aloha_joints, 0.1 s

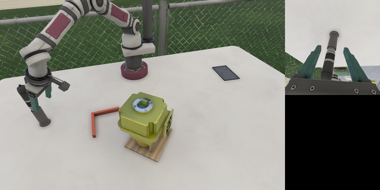R joints 39 51 62 -53 81 66, 339 -415 153, -28 -36 -89, 89 -46 -10, 60. Camera 866 -125 561, -74 15 -65, 22 97 -4
[0.672, 0.898, 1.088, -0.934, 1.418, 1.144, 0.75]

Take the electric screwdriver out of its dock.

[0.734, 0.925, 1.052, -0.880, 1.379, 1.241, 0.75]
